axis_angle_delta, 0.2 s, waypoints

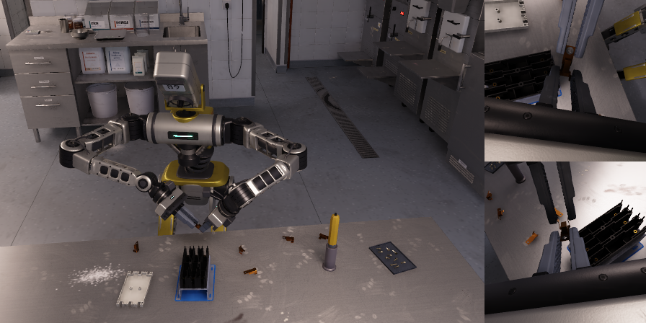R 448 95 942, 28 79 -55, 94 -34 0, 13. L 463 137 942, -22 -60 -77, -94 33 1, 17. Base. Camera 1653 369 1864, -87 -8 -49, -9 100 0

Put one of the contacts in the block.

right position: 0.0 0.0 0.0; rotation: -0.47 0.56 -0.68 0.2; gripper: 2.9
left position: 0.0 0.0 0.0; gripper: 1.0
base: 0.0 0.0 0.0
